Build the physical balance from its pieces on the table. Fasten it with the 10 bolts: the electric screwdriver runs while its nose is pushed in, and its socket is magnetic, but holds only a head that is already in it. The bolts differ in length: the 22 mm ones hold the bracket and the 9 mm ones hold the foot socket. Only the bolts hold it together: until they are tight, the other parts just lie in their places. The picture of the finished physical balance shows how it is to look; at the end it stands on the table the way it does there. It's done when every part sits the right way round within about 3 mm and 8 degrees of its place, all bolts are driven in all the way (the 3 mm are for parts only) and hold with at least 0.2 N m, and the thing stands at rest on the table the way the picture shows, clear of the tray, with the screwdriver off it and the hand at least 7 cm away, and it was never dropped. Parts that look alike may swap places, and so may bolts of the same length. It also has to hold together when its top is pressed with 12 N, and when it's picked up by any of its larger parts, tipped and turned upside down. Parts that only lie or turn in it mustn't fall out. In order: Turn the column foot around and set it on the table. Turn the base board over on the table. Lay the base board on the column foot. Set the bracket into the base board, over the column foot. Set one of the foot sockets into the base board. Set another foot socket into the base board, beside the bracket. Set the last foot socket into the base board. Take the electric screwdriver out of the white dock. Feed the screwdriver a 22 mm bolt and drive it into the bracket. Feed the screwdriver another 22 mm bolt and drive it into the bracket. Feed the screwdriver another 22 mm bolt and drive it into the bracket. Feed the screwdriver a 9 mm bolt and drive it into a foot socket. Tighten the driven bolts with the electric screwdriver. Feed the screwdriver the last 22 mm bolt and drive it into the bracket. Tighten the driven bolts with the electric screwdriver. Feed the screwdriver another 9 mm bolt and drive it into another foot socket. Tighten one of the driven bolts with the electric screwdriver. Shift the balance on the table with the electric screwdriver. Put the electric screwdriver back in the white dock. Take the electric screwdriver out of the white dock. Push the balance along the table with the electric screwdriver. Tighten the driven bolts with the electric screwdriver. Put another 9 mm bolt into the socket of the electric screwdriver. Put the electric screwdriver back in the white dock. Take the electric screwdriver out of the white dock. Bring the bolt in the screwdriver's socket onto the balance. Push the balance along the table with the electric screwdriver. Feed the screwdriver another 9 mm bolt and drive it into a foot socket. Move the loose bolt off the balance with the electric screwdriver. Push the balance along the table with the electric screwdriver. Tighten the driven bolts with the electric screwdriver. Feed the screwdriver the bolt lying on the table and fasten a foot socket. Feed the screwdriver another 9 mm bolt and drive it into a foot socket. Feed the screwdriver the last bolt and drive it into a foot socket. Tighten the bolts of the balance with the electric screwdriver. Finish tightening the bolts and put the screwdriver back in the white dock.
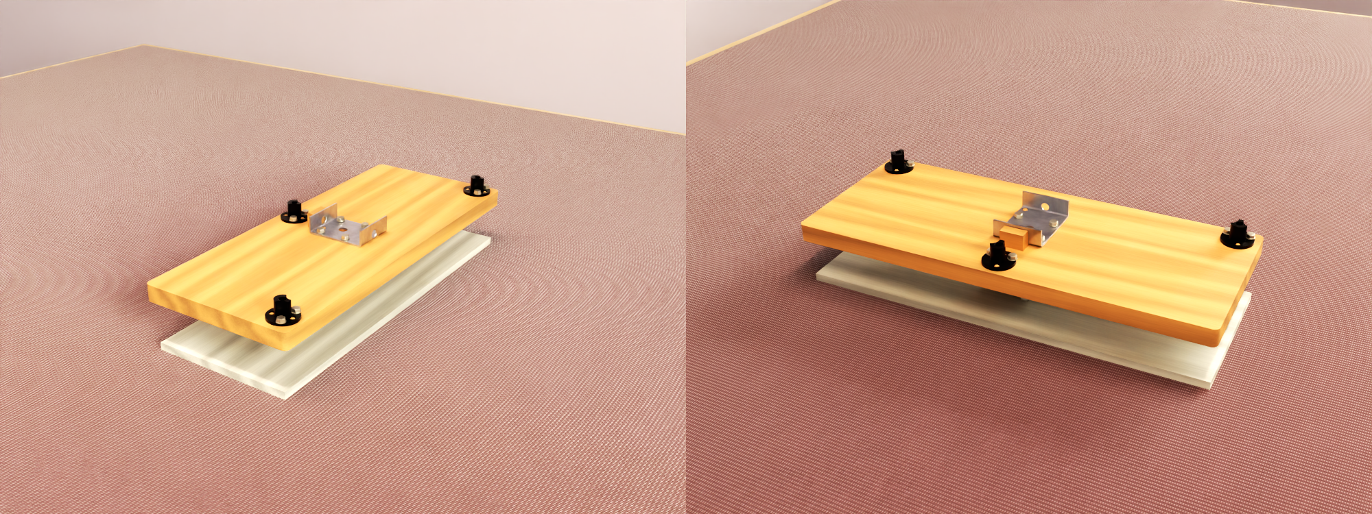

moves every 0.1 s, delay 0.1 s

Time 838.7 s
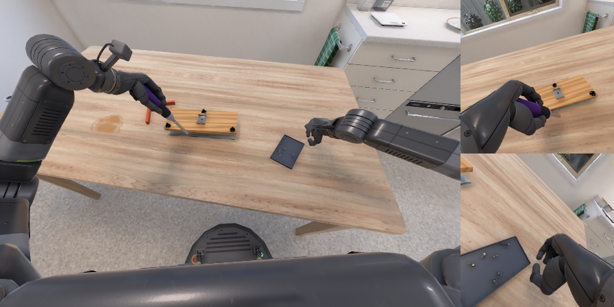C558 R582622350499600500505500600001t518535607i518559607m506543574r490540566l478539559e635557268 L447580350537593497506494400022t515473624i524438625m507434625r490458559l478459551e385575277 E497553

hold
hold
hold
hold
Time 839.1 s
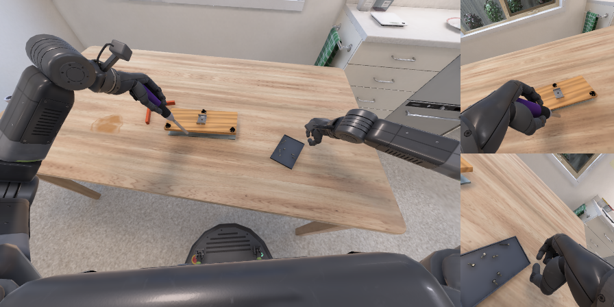C558 R582622350499600500505500600001t518535607i518559607m506543574r490540566l478539559e635557268 L447580350537593497506494400022t515473624i524438625m507434625r490458559l478459551e385575277 E497553

hold
hold
hold
hold
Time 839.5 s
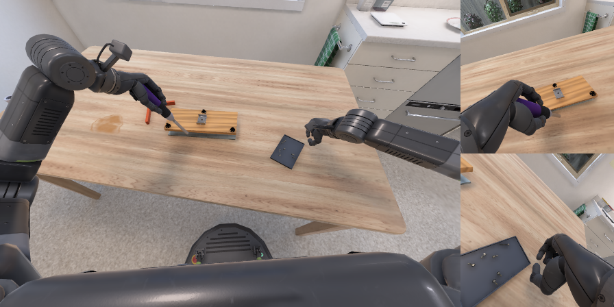C558 R582622350499600500505500600001t518535607i518559607m506543574r490540566l478539559e635557268 L447580350537593497506494400022t515473624i524438625m507434625r490458559l478459551e385575277 E497553

hold
hold
hold
hold
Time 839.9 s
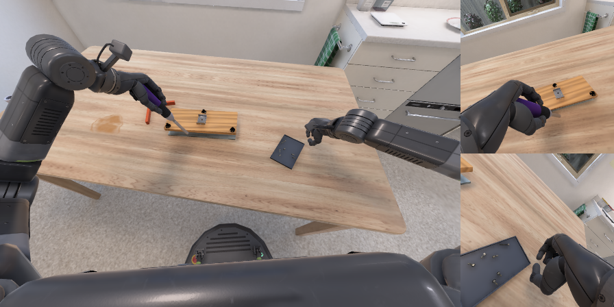C558 R582622350499600500505500600001t518535607i518559607m506543574r490540566l478539559e635557268 L447580350537593497506494400022t515473624i524438625m507434625r490458559l478459551e385575277 E497553

hold
hold
hold
hold
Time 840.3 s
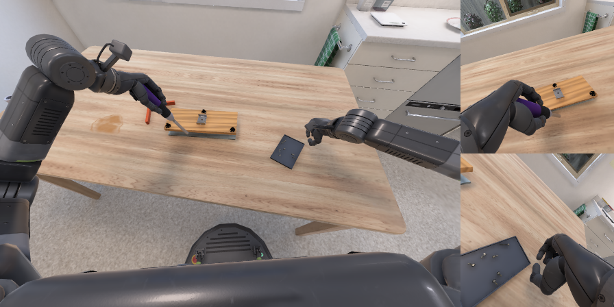C558 R582622350499600500505500600001t518535607i518559607m506543574r490540566l478539559e635557268 L447580350537593497506494400022t515473624i524438625m507434625r490458559l478459551e385575277 E497553

hold
hold
hold
hold
